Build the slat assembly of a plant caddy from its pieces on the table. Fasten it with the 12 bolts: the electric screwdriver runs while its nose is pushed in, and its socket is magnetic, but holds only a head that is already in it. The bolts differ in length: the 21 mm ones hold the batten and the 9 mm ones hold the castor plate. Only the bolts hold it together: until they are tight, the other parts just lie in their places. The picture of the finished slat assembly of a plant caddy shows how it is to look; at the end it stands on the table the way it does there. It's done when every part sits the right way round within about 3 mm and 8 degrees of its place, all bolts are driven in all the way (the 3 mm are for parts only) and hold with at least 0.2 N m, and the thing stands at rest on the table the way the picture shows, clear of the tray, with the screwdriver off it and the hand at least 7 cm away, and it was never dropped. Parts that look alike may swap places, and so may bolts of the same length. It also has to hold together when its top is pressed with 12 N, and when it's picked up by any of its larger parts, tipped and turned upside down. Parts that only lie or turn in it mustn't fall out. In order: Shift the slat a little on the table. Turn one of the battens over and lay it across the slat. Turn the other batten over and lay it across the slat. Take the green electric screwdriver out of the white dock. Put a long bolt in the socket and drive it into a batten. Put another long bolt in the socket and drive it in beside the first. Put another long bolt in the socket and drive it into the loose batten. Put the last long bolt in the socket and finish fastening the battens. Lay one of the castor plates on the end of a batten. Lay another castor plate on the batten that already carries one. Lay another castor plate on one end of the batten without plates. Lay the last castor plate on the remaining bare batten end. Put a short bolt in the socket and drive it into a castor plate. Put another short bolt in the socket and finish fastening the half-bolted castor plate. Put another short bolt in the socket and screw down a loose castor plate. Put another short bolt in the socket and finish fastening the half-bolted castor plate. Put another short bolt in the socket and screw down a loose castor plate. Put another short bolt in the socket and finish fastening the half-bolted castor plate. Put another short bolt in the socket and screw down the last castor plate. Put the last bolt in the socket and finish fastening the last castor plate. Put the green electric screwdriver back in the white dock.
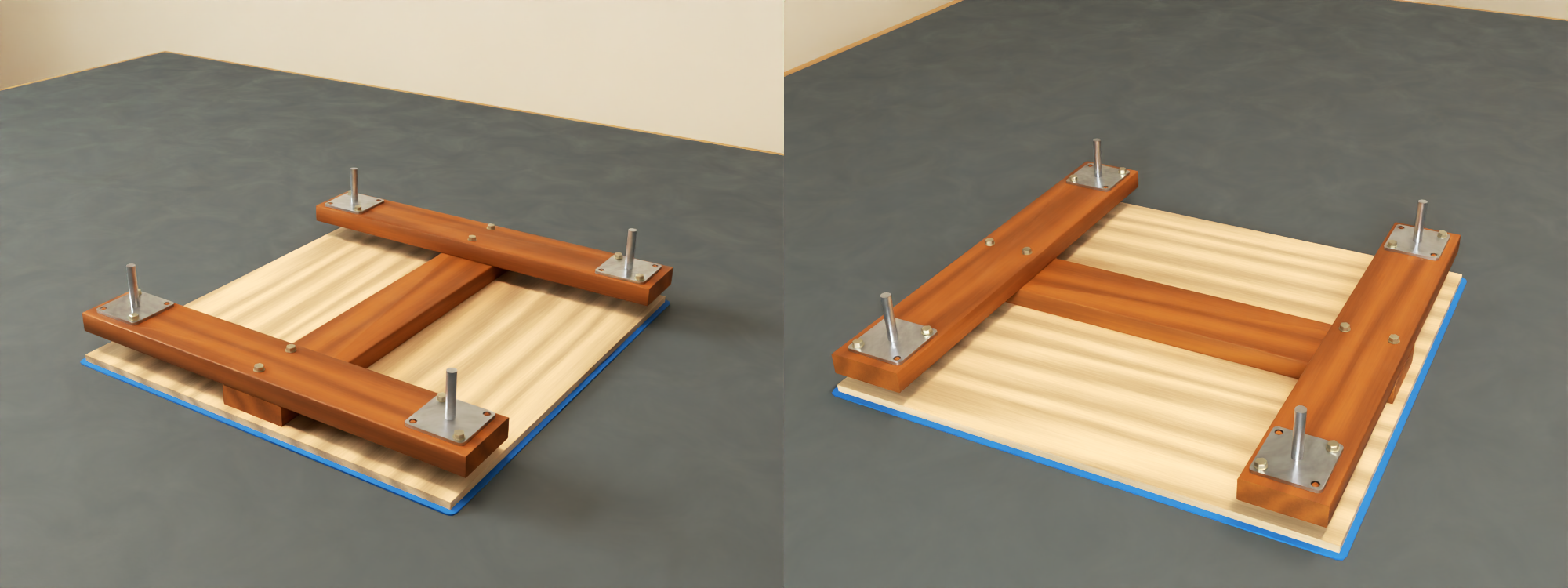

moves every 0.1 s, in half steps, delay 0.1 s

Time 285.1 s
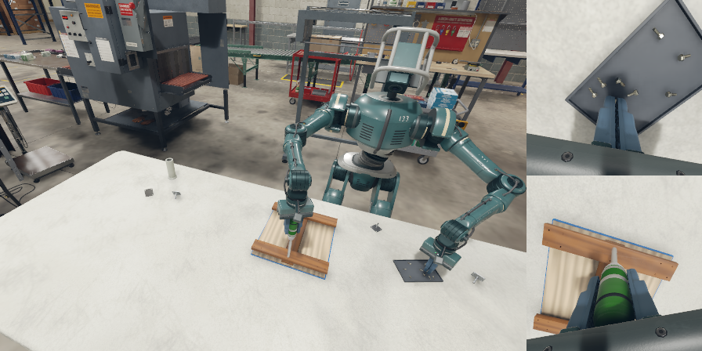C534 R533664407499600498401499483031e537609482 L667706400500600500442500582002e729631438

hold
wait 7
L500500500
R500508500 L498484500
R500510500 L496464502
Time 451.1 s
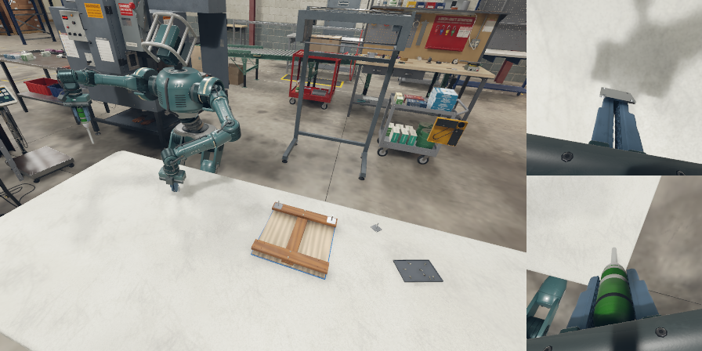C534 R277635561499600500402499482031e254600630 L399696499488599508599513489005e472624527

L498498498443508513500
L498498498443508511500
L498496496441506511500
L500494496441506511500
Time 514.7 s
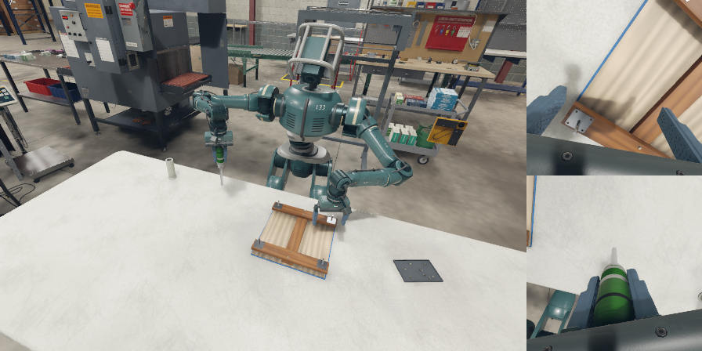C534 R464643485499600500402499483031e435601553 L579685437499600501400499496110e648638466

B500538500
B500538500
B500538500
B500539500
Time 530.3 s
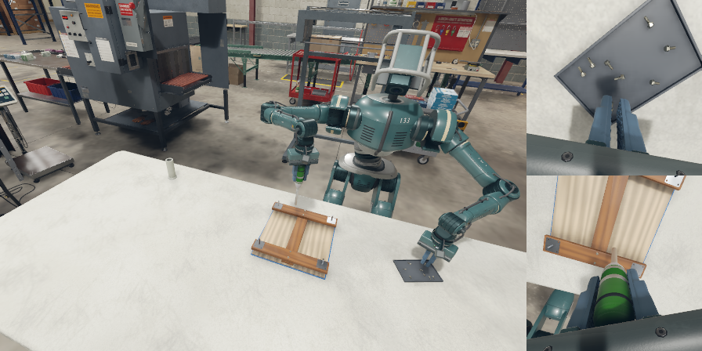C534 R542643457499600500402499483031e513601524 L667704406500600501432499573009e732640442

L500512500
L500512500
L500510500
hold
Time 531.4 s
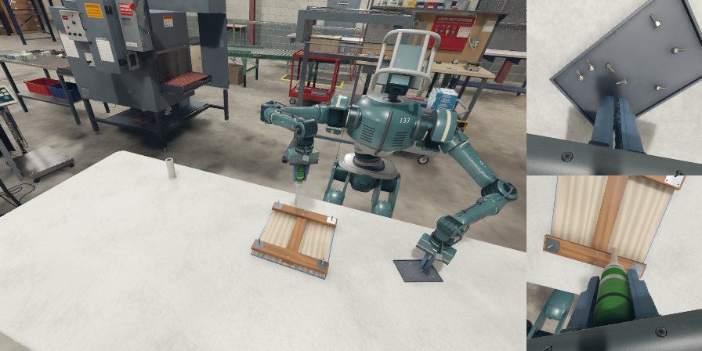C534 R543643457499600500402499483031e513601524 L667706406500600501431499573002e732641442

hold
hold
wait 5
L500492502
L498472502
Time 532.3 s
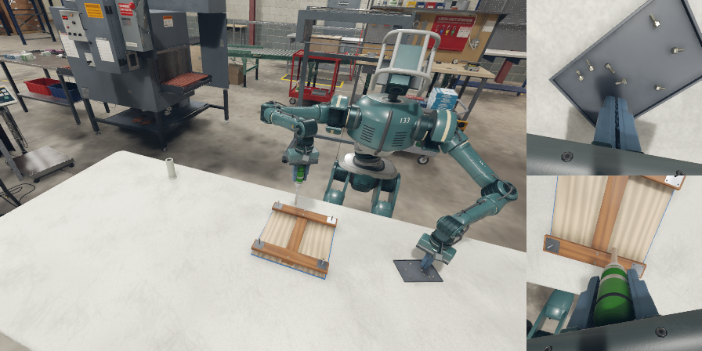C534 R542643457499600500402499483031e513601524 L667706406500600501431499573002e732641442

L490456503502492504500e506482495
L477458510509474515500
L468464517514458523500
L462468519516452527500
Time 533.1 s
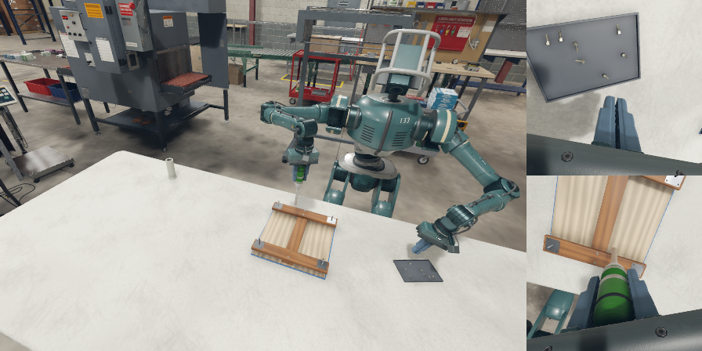C534 R542643457499600500402499483031e513601524 L652690413465593511409464521002e736641445

L458476519532454525500
L456476518532456523500e505510508
L456478520534456523500
L456478520536458523500
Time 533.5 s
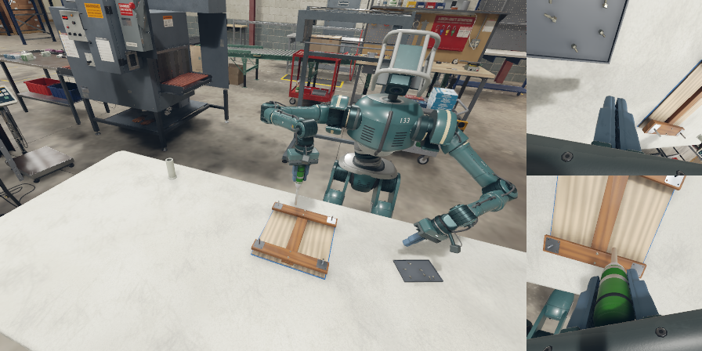C534 R542643457499600500402499483031e513601524 L643685418444581518417448478002e737643447

L456480520540462524500
L458482519544464522500
L458482519544464520500
L458482519544466520500
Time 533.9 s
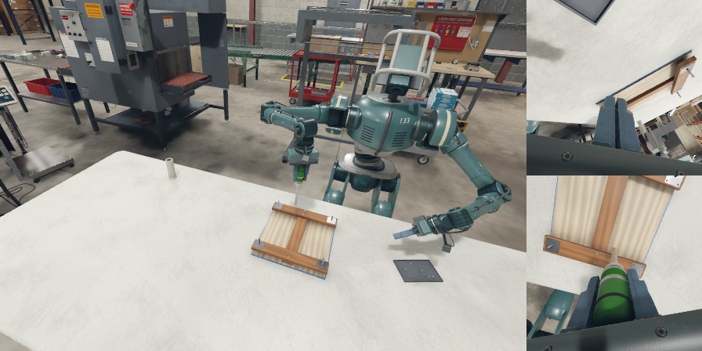C534 R542643457499600500402499483031e513601524 L633681422426564523438450439002e736648450

L460486519546468520500
L462488519551472518500
L462488521553478519500
L460488519553480519500
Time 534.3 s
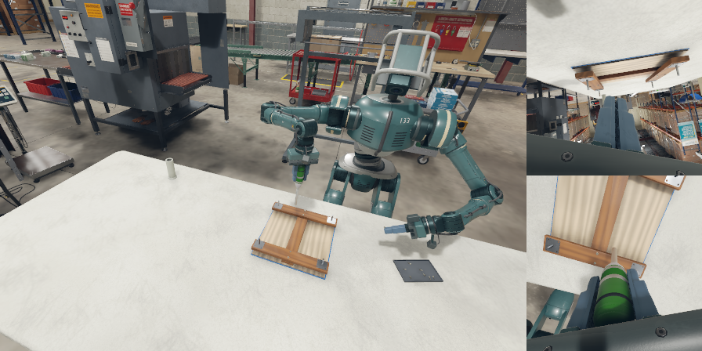C534 R542643457499600500402499483031e513601524 L624677426413543526460472413002e733655454

L462488517551480516500
L469492515543484514500
L479494510531488511500
hold
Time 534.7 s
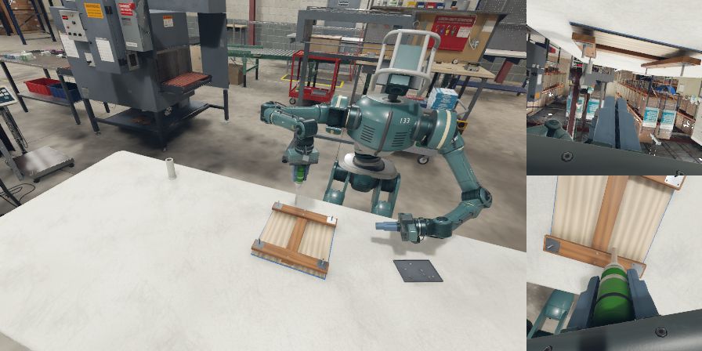C534 R542643457499600500402499483031e513601524 L617675429407524526473500404002e730661458

L498500502502498502500
hold
hold
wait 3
R512496495 L494502501
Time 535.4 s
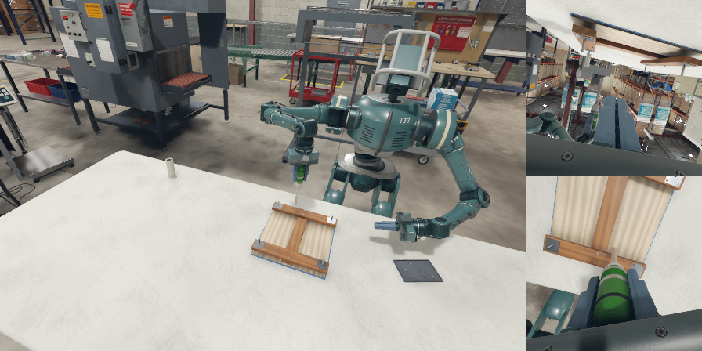C534 R542643457499600500402499483031e513601524 L617675430406523525474500403002e730661459

R533494487 L482504504
R558488477 L473506506
R581484469 L473506506
R593482464 L477506506
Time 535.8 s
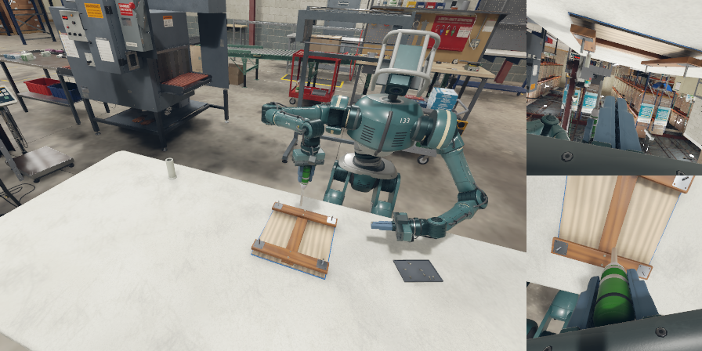C534 R552641453499600500401499483031e516600514 L612676431406523526474500403002e726663458

R598482462e537480423 L483504507
R598482462 L486502505
R596484462498500500500 L486502505
R596486460 L490504503
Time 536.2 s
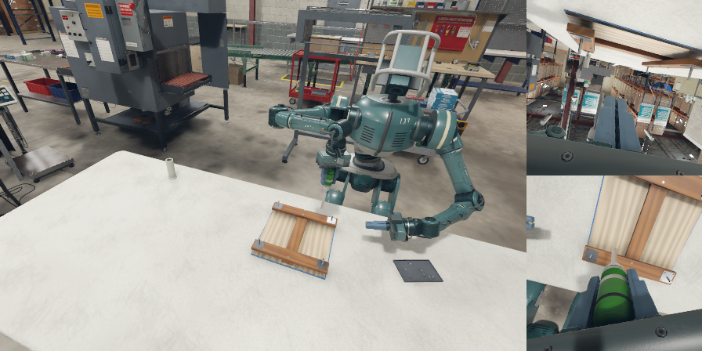C534 R576637443499600500401499483031e525596497 L608677432406523525474500403002e723664457

R596490462 L496502502
R598494462e566484433
R597496464
R587498469
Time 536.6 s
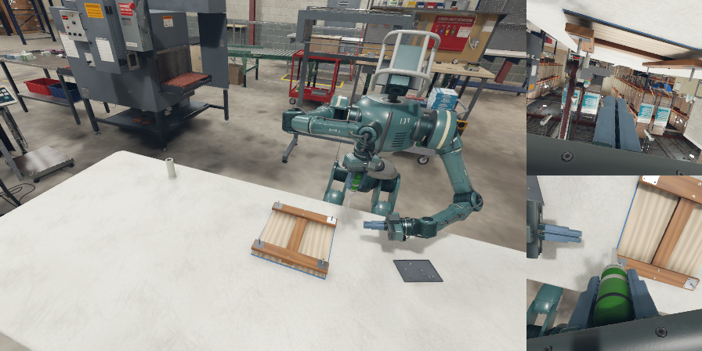C534 R598636435499600500402499483031e540593481 L607677432406523525474500403002e723664457

R566500476
R542506483
R519514492
R504514496
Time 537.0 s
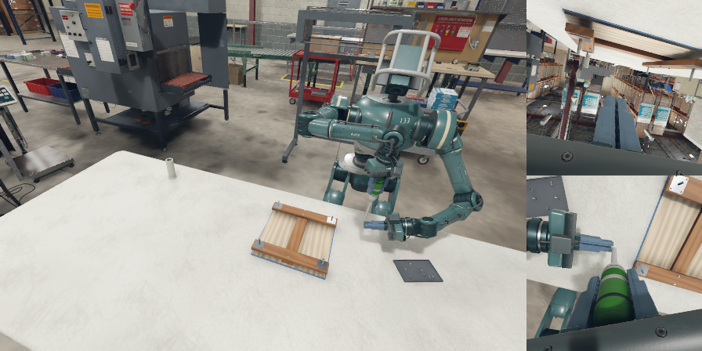C534 R608637431499600499402499483031e548594476 L607677432406523525474500403002e723664457

R500506500
hold
hold
R500498500
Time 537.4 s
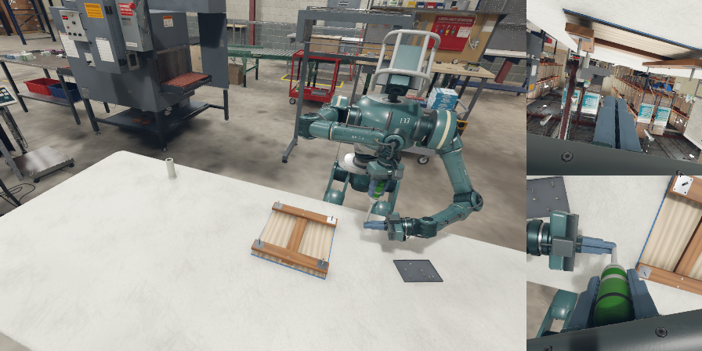C534 R608639431499600499402499483031e548595475 L607677432406523525474500403002e723664457

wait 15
R500502502
R498504504
R498506504
R500508504
R500508504
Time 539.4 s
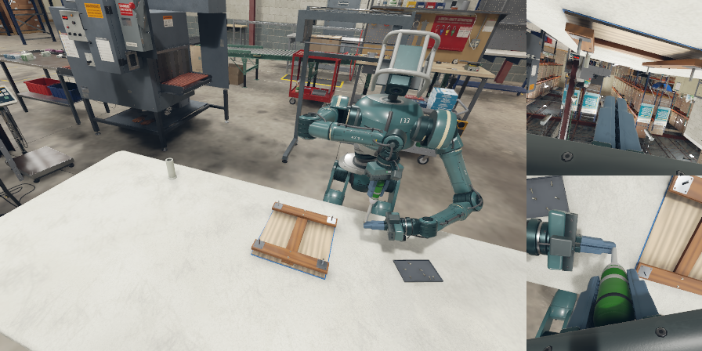C534 R608640432499600499402499483031e548595476 L607677432406523525474500403002e723664457

R500506504
L500498500
hold
hold
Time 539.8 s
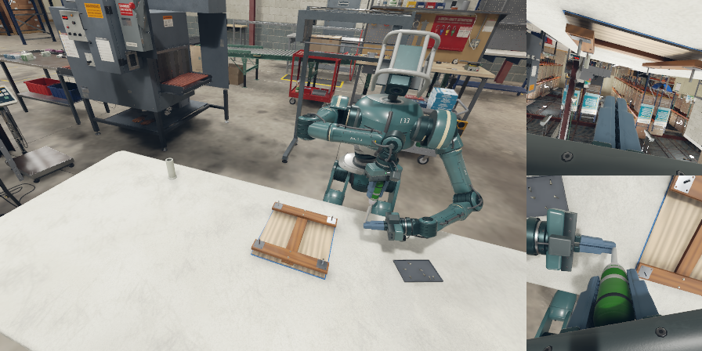C534 R608641432499600499401499483031e547596476 L607678432406524525474500403002e723664457

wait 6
R500498502
hold
R500500502
hold
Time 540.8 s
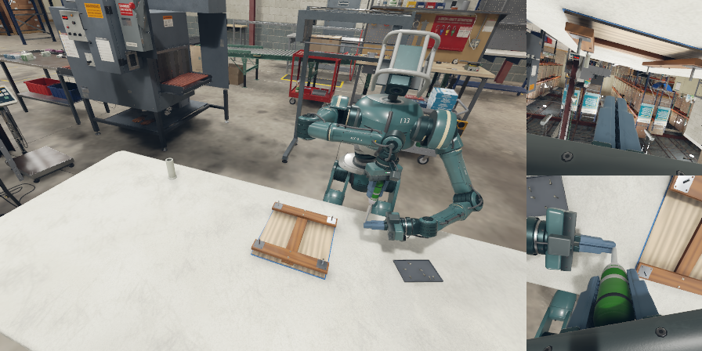C534 R608641432499600499401499483031e547596476 L607677432406523525474500403002e723664457

hold
R500500500
hold
hold
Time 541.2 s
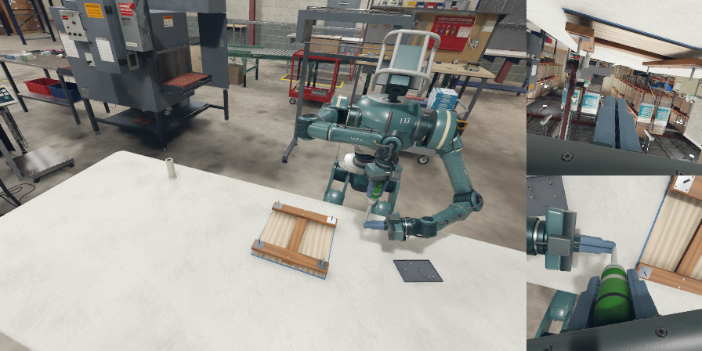C534 R608641432499600499401499483031e547596476 L607677432406523525474500403002e723664457

hold
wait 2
R500498500500510500500
R500498500500528500500
R500500500500542500500e500490502
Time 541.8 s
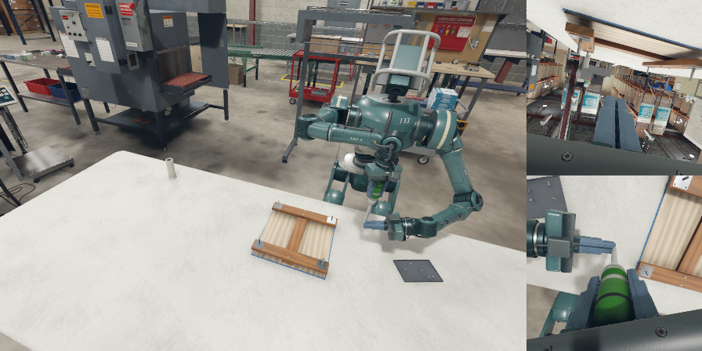C534 R608641432499600499400499497031e547596476 L607677432406523525474500403001e723664457

R500500500500546500500
R500498500500546500500
R500498500500546500500
R502498500500546500500
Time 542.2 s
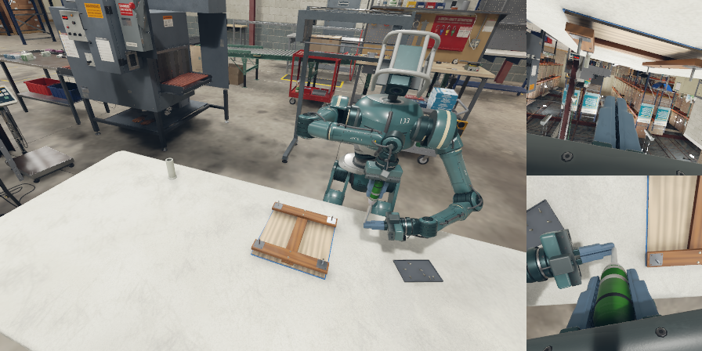C534 R608641432499600500404499528031e547594476 L607677432406523525474500403002e723664457

R502498500500546502500
R500498500500546500500
R500498500500546500500
R500500500500546500500e500490500
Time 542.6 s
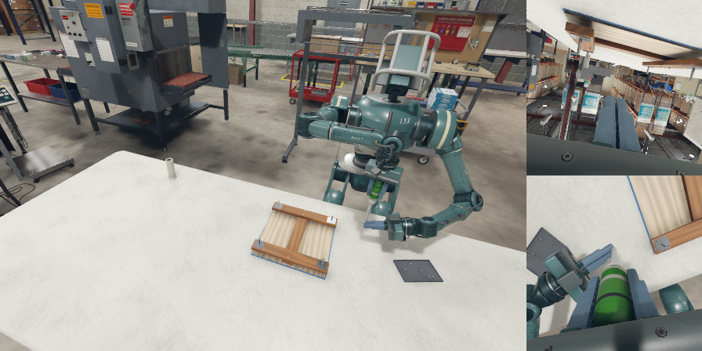C534 R608641432498600500420499560031e548594476 L607677432406523525474500403002e723664457

R500500500500546500500
R500500500500538500500
R500502500500520500500
hold
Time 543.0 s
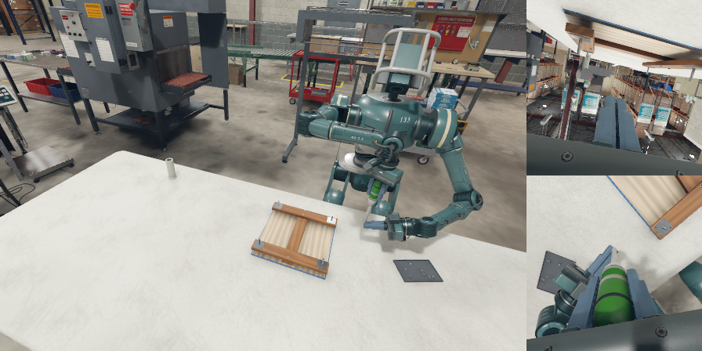C534 R608642432498600501439499579031e548593476 L607677432406523525474500403001e723663458

hold
hold
hold
hold
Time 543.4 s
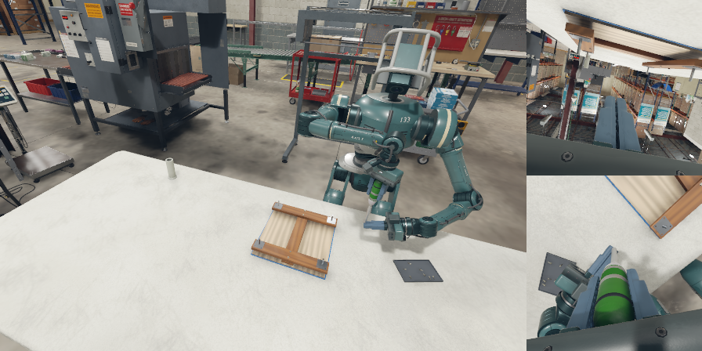C534 R608642432498600501439499579031e548593476 L607677432406523525474500403001e723663458

hold
R500500500500492500500
R500498502500474500500
R500498502500458500500
